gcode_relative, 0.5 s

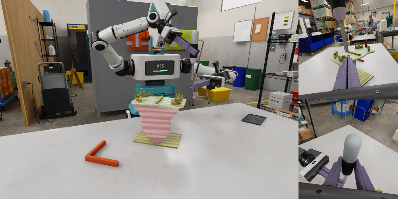R 538 28 385, 57 59 -57, 71 -71 -1, 32. L 527 34 223, 34 -94 -8, -94 -34 0, 2. Base. Camera 1328 -427 409, -92 27 -27, 29 96 0

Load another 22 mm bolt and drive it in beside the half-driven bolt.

T1 G91 G1 X0.5 Y1.0 Z-13.4 A0.0 B0.0 C0.0 S0.0
T2 G91 G1 X0.0 Y0.0 Z0.0 A0.0 B0.0 C0.0 S0.3
